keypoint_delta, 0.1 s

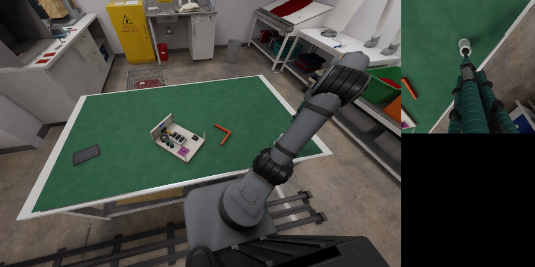R 518 533 485, -1 100 0, 100 1 -5, 30. Base. Camera 771, 0 80 60, 100 0 0

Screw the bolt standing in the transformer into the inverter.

R500498500530501498470500501
